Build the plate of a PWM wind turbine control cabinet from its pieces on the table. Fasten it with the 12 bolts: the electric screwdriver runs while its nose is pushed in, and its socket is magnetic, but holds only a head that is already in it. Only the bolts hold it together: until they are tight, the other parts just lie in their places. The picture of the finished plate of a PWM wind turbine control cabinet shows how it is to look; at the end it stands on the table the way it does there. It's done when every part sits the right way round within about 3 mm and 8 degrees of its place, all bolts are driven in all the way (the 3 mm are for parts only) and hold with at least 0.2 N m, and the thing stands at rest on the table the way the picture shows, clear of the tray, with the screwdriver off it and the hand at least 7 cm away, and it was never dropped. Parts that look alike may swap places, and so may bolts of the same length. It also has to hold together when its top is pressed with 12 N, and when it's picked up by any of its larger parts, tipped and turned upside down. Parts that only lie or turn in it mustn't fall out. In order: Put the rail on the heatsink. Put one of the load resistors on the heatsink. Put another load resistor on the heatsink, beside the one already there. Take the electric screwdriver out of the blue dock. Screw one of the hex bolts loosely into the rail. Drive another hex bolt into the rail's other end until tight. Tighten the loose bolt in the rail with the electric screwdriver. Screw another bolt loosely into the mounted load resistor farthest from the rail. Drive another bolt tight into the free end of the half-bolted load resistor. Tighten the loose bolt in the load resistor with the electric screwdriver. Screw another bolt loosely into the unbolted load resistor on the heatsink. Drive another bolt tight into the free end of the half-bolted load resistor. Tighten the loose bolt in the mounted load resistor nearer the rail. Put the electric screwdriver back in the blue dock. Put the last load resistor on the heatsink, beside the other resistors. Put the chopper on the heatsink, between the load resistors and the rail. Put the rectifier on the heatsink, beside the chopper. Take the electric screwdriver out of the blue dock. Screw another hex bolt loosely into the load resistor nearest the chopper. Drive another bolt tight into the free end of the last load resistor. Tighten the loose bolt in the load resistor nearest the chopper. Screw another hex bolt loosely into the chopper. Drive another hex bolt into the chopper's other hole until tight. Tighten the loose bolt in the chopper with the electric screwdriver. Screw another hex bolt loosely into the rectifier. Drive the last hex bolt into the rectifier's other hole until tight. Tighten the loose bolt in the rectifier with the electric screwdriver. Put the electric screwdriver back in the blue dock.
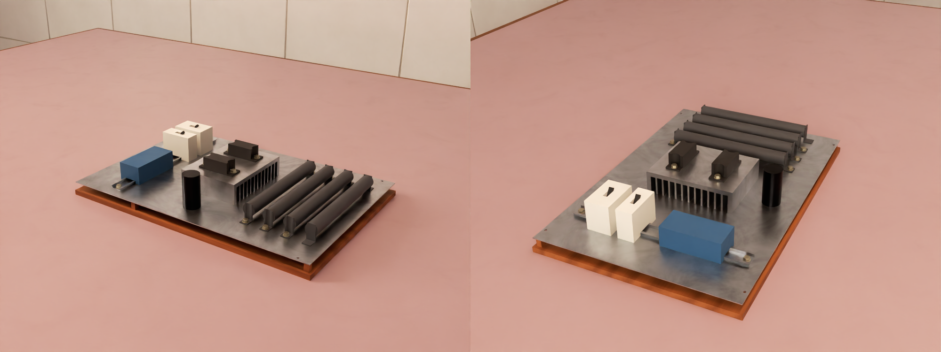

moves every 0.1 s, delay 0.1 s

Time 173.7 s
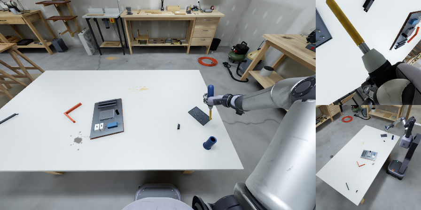C550 R578620362508539592409540491000t514554598i518560605m504532601r490548602e573536281 E500550

R511524480484486493500
R509519483487488494500
R506513488490492495500
R503507492494495497500t503517489
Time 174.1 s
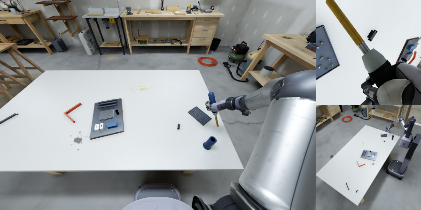C550 R582628356498554584415543470000t514554598i518560605m504532601r490548602e570539286 E500550

hold
R500500497
hold
Rt502516490
hold
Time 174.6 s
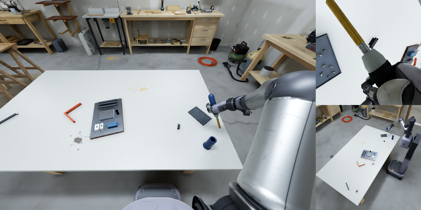C550 R583630355496557582417544466000t514554598i518560605m504532601r490548602e569541288 E500550

hold
hold
Rt503517489
hold
hold
hold
hold
hold
hold
Rt503516490
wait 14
R499499499
R498499500
R496500501500500500500
R489503504502500501500
R481507507504501503500
R470512513506501505500
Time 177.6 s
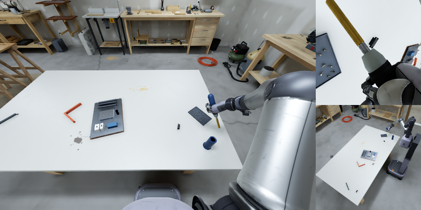C550 R582631355496556582417544466000t514554598i518560605m504532601r490548602e569541288 E500550

R463515516507502507500
R464516517507502507500
R469513514506502506500
R479508509
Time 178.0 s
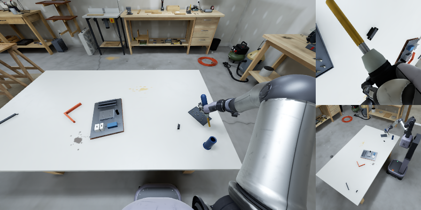C550 R572635360494550586413541471000t514554598i518560605m504532601r490548602e569545290 E500550

R488503504
R494501501501500501500
hold
hold
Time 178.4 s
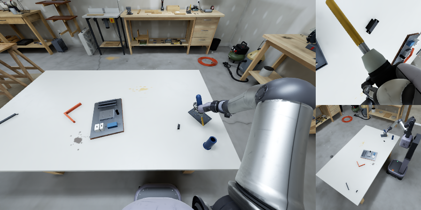C550 R567638363494547588412539473000t514554598i518560605m504532601r490548602e570547291 E500550

R499498499
hold
hold
hold
hold
hold
hold
hold
Ri499494499
hold
hold
hold
hold
hold
Rt502517489
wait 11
R499498499501502500500
R501498500502505500500
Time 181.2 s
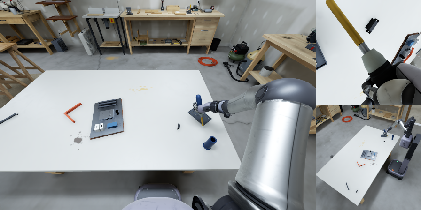C550 R567638363493546588412538473000t514554598i517560605m504532602r490548602e570547291 E500550

R503498502504510501500
R505498503506515502500e517501490
R506499504507519503500
R507498504508521504500t503516490
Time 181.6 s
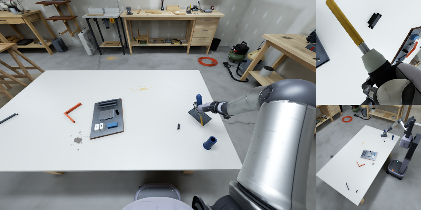C550 R568637364501543590409539483000t514554598i517560605m504532602r490548602e572547290 E500550

R507498504509522504500
R507498505509522504500
R507499505509523503500
R507499505508523503500
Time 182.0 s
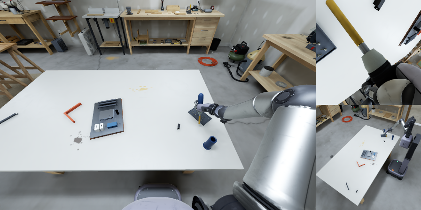C550 R571637366521534592407535508000t514554598i517560605m504532602r490548602e578548287 E500550

R507499506509523502500
R507500506509523501500
R507500507509524500500
R508500507510524499500e483510516
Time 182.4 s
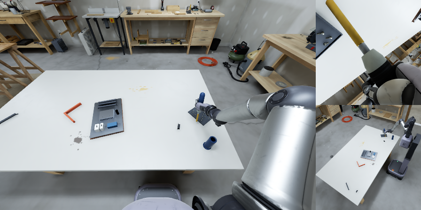C550 R574637369542526587411530534000t514554598i517560605m504532601r490548602e577550289 E500550

R508499507510524498500
R508499507510524498500
R508498507509523498500
R507497507509523498500
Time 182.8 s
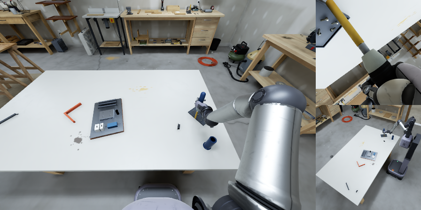C550 R577637371564516575424526559000t514554598i517560605m504532601r490548602e571554294 E500550

R506497506509521498500
R505498505507517499500
R504499503506513499500
R502498502
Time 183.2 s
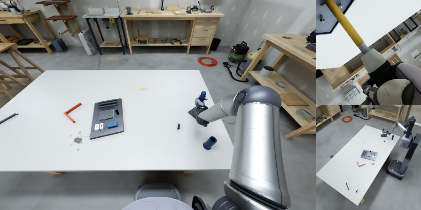C550 R581637373580508560440521577000t514554598i517560605m504532601r490548602e565558298 E500550

hold
R500498500501502500500
R499498499
hold
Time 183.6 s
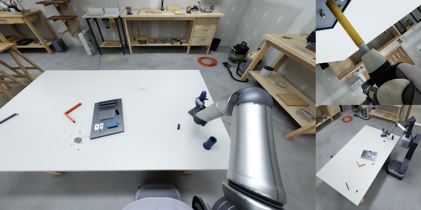C550 R581637373584505554446518582000t514554598i517560605m504532601r490548602e564560299 E500550

hold
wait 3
R499498499500500501500
Re504501499
hold
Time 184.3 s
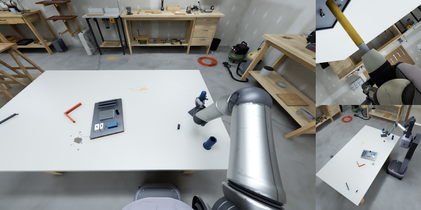C550 R581637373584505554446518582000t514554598i517560605m504532601r490548602e564560299 E500550

Ri501494499m501496498
R499499499
hold
R498500498
R498501498
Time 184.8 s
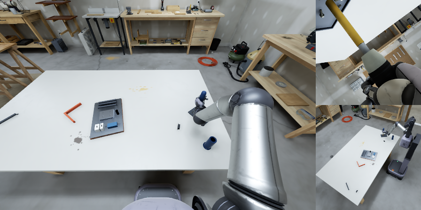C550 R581637373584506554446518582000t514554598i518560605m504533602r490548602e564560299 E500550

R497502497
R498502498m501495497
hold
Ri499495499
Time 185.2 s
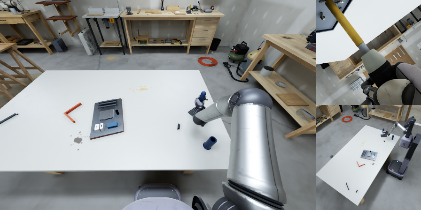C550 R581637373584506554446518582000t514554598i518560605m504533602r490548602e564561299 E500550

R499499500500498500500
R498500500500496500500
R498499502500491500500
R498499504500485500500
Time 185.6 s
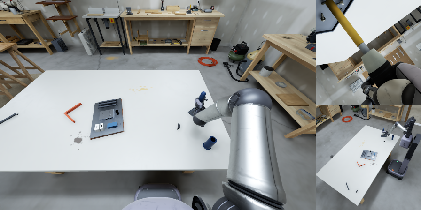C550 R581638373583506555445518581000t514554598i517560604m504532602r490548602e564561299 E500550

R497499505500480500500
R496499505500476500500
R494499504500475500500
R494499504500475500500
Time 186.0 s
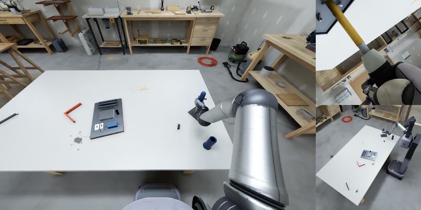C550 R580638375571506570430518569000t514554598i517560604m504532602r490548602e567561298 E500550

R494499504500475500500
R494499504500475500500e515507494
R494499503500474500500
R494500502500475500500
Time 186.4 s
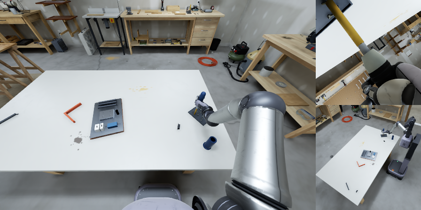C550 R577638378549505587414518548000t514554598i517560604m504532602r490548602e571561296 E500550

R494500501500478500500t502516490
R495500500500483500500
R496499500500489500500
hold
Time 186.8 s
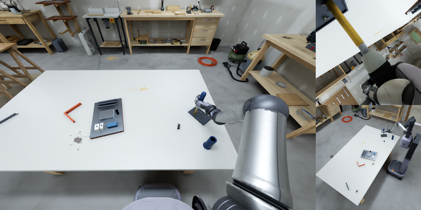C550 R575637379527506596405518525000t514554598i517560604m504532602r490548602e574564296 E500550

R498498499
R499496499
R499495499
hold
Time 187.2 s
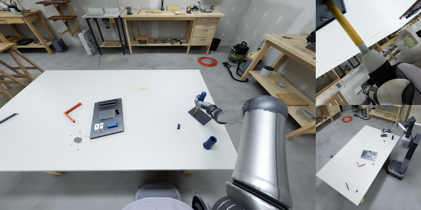C550 R575637379522506597404518521000t514554598i517560604m504532602r490548602e574564296 E500550

R499495499500502500500
R500496498500504500500
R501497498500510500500
R503498497500516500500
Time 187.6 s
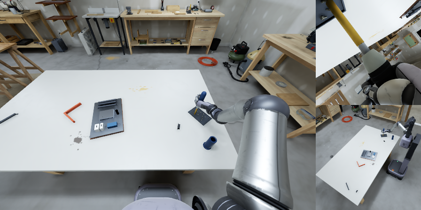C550 R575637379523505597404518522000t514554598i517560604m504532602r490548602e574563295 E500550

R504498496500521500500
R504498495499524500500
R503498494499525500500
R504498494499525500500
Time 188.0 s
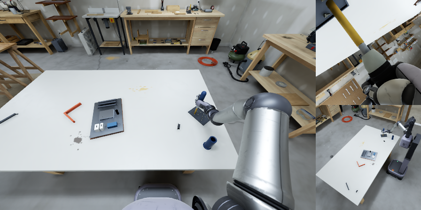C550 R577636378542505591410517541000t514554598i517560604m504532602r490548602e573561295 E500550

R503498494499524500500e491496504
R504499493499525500500
R503499493499525500500
R503499492499525500500
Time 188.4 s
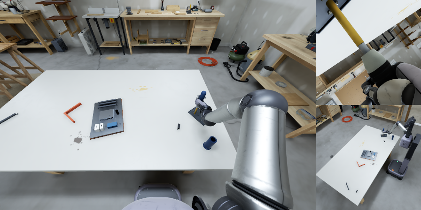C550 R579636376565505576425518563000t514554598i517560604m504532602r490548602e570560296 E500550

R502499493499521500500
R501499494500516500500
R501499495500511500500
R500499497
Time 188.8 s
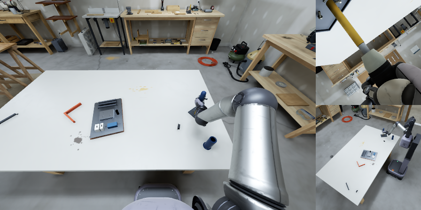C550 R581637373581506558442518579000t514554598i517560604m504532602r490548602e566560299 E500550

R500501498
R500502499
R499502499
R499501499
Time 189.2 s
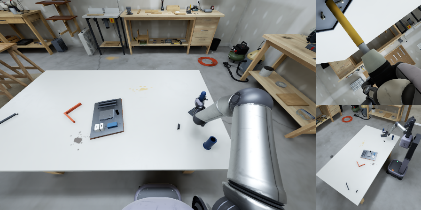C550 R581637373584505554446518582000t514554598i517560604m504532602r490548602e564561299 E500550

R499501500500498500500
R500501503500495500500
R500500509500489500500
R500500515500482500500e513504496
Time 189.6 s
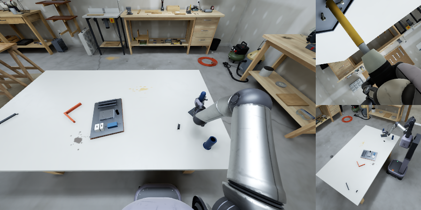C550 R581638374583505555445518581000t514554598i517560604m504532602r490548602e565561299 E500550

R500499519500478500500
R501499521500475500500
R500499521500474500500
R499499521500474500500
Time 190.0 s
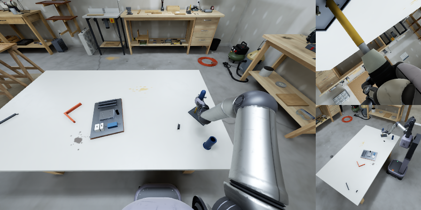C550 R581638380570506572429518568000t514554598i517560604m504532602r490548602e569563298 E500550

R498499520500474500500
R499498520501474500500
R499498520501474500500
R499499519500475500500
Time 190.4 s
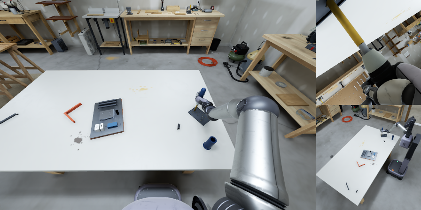C550 R580638387547506588413517545000t514554598i517560604m504532602r490548602e572567297 E500550

R499499517499480499500
R500500514499486499500
R501500512500492500500
R503499511500496500500
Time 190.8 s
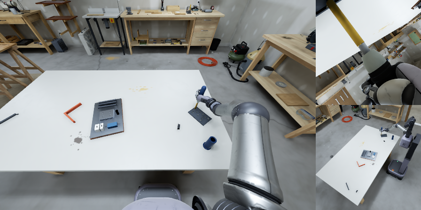C550 R580638393525506597404518524000t514554598i517560604m504532602r490548602e572575298 E500550

R503499508
R503499506
Rm501494496
hold
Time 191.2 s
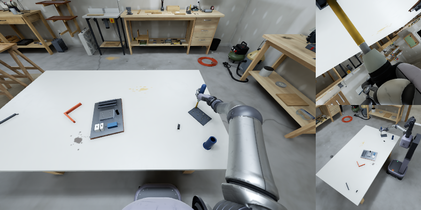C550 R581638396521507597404518520000t514554598i517560604m504533602r490548602e571579299 E500550

hold
hold
hold
hold
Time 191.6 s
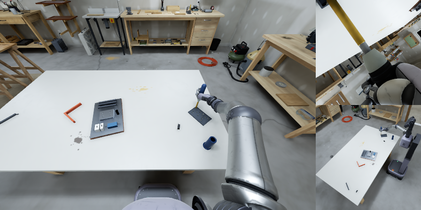C550 R581638397522507597404518520000t514554598i517560604m504533601r490548602e571580299 E500550

hold
hold
hold
Rm501495497
